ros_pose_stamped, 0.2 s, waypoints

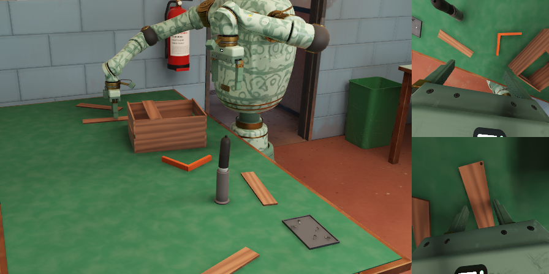R 512 -347 31, -1 1 -100, 33 94 1, 55. L 451 373 337, 0 0 -100, 0 -100 0, 110. Base. Camera 1393 1532 741, -56 -74 -37, -81 59 2
right_pose: {position: {x: 0.5116, y: -0.3471, z: 0.0306}, orientation: {x: -0.167, y: -0.986, z: -0.004, w: 0.004}}
right_gripper: {position: 0.0554}
left_pose: {position: {x: 0.4505, y: 0.3726, z: 0.3371}, orientation: {x: -1.000, y: -0.001, z: 0.000, w: 0.001}}
left_gripper: {position: 0.1100}
base: {forward: 0.0000, left: 0.0000, turn_left: 0.000}

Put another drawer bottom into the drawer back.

right_pose: {position: {x: 0.5121, y: -0.3463, z: 0.0185}, orientation: {x: -0.167, y: -0.986, z: -0.003, w: 0.001}}
left_pose: {position: {x: 0.4506, y: 0.3728, z: 0.3371}, orientation: {x: -1.000, y: -0.001, z: 0.000, w: 0.000}}
base: {forward: 0.0000, left: 0.0001, turn_left: 0.000}
